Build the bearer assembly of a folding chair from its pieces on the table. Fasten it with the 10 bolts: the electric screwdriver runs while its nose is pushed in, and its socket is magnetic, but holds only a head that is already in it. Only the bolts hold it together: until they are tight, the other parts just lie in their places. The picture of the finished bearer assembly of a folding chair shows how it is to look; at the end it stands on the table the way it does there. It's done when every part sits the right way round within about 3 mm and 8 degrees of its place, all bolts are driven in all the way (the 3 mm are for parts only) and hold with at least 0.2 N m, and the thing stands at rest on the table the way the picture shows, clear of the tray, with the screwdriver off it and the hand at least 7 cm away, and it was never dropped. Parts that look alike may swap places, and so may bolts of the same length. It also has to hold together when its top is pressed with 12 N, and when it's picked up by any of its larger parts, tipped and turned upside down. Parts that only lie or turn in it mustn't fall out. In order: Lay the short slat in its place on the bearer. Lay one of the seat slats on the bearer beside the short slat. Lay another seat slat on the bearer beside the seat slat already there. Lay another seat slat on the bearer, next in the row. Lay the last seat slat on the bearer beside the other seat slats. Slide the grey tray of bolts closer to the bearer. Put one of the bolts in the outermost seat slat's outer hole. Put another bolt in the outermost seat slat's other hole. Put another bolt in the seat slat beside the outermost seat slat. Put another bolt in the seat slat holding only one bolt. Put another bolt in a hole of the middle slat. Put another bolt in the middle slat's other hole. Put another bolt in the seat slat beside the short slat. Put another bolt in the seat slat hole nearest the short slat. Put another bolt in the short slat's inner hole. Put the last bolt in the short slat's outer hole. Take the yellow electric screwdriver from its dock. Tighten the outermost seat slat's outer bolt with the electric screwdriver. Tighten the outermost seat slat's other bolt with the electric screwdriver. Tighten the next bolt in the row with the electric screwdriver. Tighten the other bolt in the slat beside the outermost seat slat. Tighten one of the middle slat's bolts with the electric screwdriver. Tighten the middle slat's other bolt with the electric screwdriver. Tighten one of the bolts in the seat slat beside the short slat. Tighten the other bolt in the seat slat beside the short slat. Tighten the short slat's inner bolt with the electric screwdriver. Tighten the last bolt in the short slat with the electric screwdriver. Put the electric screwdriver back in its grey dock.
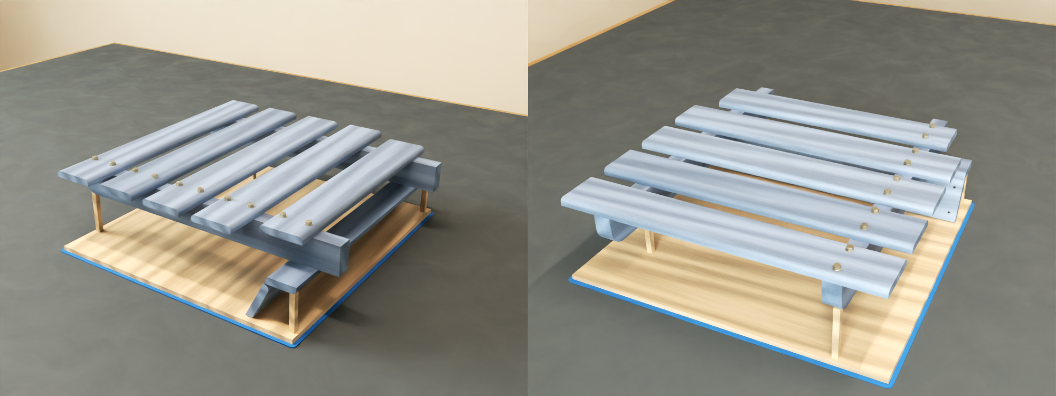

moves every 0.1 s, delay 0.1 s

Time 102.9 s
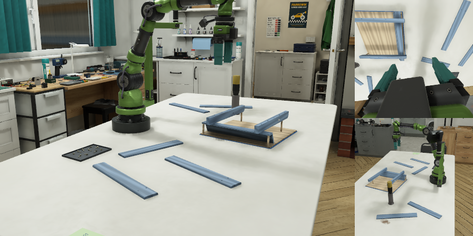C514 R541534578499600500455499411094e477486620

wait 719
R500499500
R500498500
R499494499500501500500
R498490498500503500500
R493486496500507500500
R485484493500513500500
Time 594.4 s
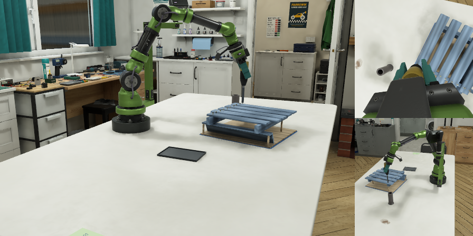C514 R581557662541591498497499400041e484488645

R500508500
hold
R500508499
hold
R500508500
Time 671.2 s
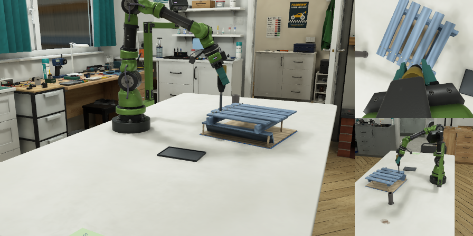C514 R550558620542591502497503400040e455479636

R500508501
hold
R500508500
R499508500
hold
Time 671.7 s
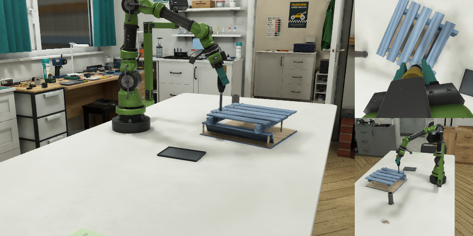C514 R550558620542591502497503400040e455479636

hold
R500508500
hold
hold
hold
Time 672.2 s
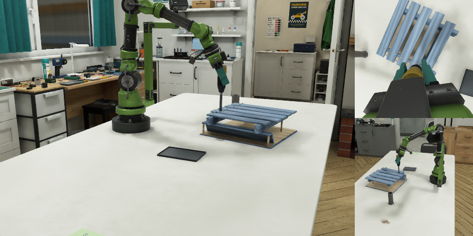C514 R550558620543590502497504400040e455479636

hold
hold
hold
hold
hold
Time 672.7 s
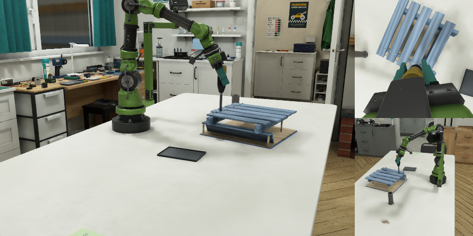C514 R550558620542591502497503400040e455479636

hold
R499508500
hold
hold
hold
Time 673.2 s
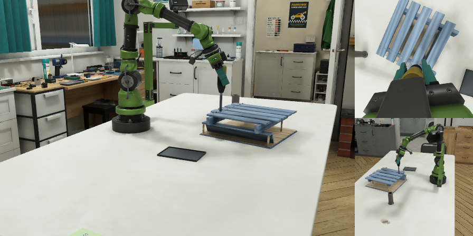C514 R550558620543590502497503400040e455479636

hold
hold
hold
hold
R500508500
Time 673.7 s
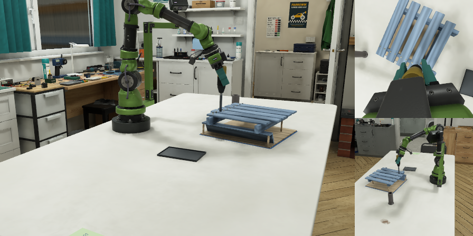C514 R550558620543590502497503400040e455479636

hold
hold
hold
hold
hold
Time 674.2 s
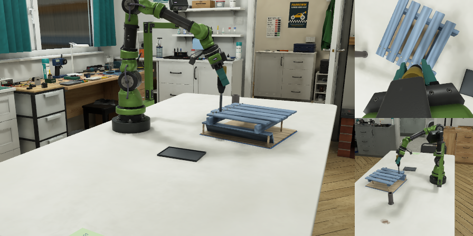C514 R550559620542591502498503400040e455479636

hold
hold
hold
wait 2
R500508501
hold
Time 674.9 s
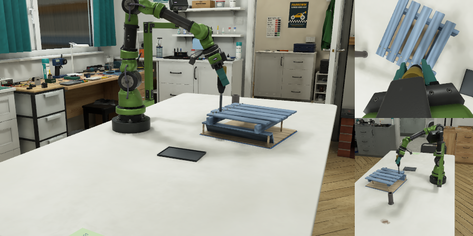C514 R550559620542591502497503400040e455479636

hold
hold
hold
hold
hold
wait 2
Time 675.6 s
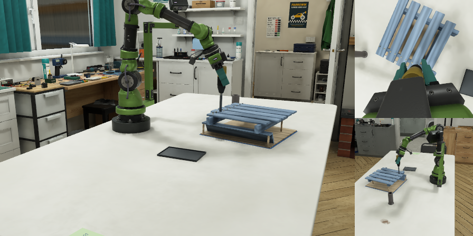C514 R550559620542591502497503400040e455479636

hold
hold
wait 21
R499507500
R499505500
R499501499
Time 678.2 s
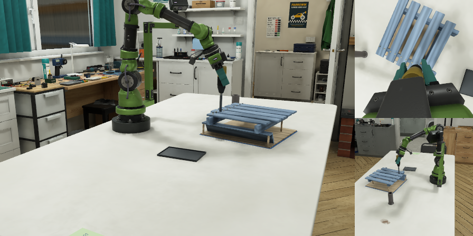C514 R550559620543590502497503400040e455479636

R499496500
R499493499
R498489498
R496487494
R494491490
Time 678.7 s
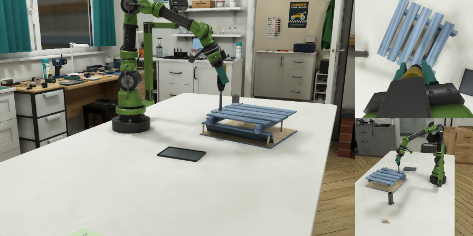C514 R549555619542591502497504400040e453479636

R493495487
R493498487
R494500490
R496501493
R498501497
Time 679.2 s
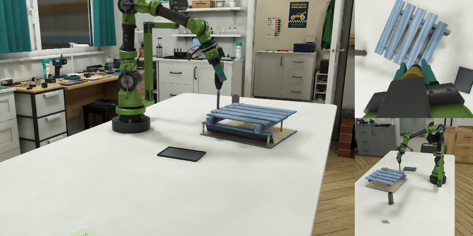C514 R546554613542591502497504400040e451479636

hold
hold
hold
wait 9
R499500500
R498500500
